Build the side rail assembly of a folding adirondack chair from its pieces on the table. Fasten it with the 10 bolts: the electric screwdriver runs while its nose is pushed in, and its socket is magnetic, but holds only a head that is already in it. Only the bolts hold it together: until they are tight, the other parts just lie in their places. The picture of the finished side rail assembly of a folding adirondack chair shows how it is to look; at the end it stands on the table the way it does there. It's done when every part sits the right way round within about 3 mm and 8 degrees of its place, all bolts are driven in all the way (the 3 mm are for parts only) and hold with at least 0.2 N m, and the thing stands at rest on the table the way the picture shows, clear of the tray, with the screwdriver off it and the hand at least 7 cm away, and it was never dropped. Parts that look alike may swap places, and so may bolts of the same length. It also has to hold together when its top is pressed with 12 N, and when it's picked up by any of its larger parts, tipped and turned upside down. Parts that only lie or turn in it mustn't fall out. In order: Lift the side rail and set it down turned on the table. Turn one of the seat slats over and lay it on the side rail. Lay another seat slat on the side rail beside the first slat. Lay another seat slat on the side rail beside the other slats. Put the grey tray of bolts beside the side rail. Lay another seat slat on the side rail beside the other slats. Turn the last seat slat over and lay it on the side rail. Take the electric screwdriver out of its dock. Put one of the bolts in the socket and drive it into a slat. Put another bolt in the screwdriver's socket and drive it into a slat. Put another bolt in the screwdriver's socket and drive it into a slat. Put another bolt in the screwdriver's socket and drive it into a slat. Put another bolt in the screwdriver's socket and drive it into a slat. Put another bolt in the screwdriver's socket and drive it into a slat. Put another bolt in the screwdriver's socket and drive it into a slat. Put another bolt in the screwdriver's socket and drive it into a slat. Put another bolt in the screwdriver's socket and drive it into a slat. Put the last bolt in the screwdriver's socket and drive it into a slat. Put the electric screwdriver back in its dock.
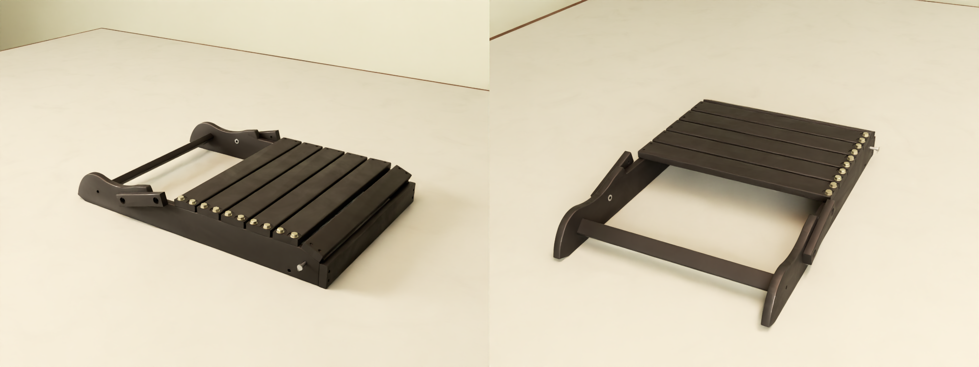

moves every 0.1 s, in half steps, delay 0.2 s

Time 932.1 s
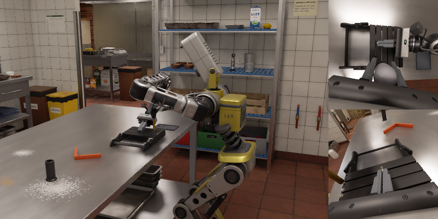C514 R459652718460546421411500545002e544621797 L475619711469590531555490583035e468576624

L430496489521500492500
L432496487521498492500e510530447
L438498488521500490500
L449500493517500492500
L463502496512500495500
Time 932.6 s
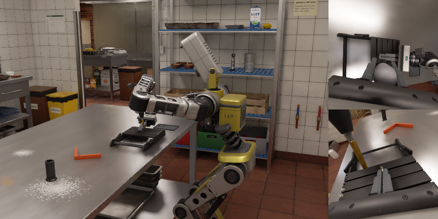C514 R459652718460546421411500545002e544621797 L457618708477584548553469579035e469585610

L480504498506500497500
L490504499504500498500
hold
hold
hold
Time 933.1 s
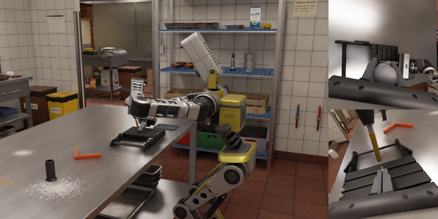C514 R459652718460546421411500545002e544621797 L450619707480581555552461576035e470589607

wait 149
L500500500
L500502502
L500506504
L503510506
L505512508
L503512508
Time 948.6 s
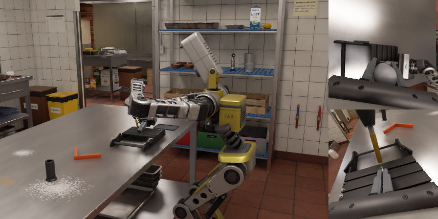C514 R459652718460546421411500545002e544621797 L450620708480581555552461576035e469589608

L501508506
L500504502
L500504502
hold
L500504502
